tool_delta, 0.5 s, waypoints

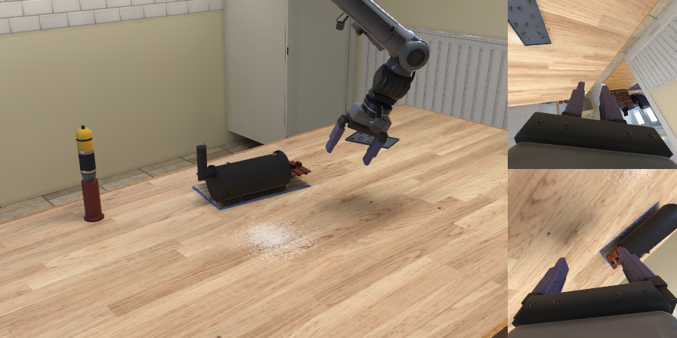R 230 519 1371, -40 90 18, -92 -38 -14, 94. L 422 357 1949, 63 77 -11, 56 -36 75, 30. Base. Camera 647, 0 38 93, 100 1 0

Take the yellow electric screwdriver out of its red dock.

R500500500 L500500500 B509547376
